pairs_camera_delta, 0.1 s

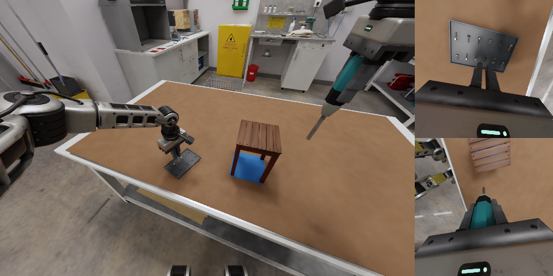R 287 -99 296, 0 72 70, 28 -67 69, 34. L -138 77 619, 0 72 69, -64 53 -55, 9. Base. Head 0 44. Camera 533, 0 -72 -70

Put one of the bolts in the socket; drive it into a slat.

R: position x=+0 y=-1 z=-1 grip=-33 | L: position x=+0 y=+0 z=+0 grip=+1 | base forward=+0 left=+0 turn_left=+0.0
